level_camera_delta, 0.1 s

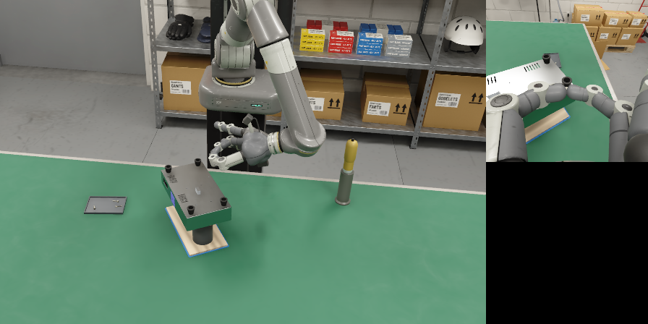R -64 847 1281, -93 32 16, 17 0 99, 0, tips 0 -13 157, 30 115 165, 0 10 160, -30 116 164. Base. Camera 1031, 2 56 83, 100 -3 0

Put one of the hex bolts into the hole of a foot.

R496500501t500500500i500505496m500499499r500500500 B500500500
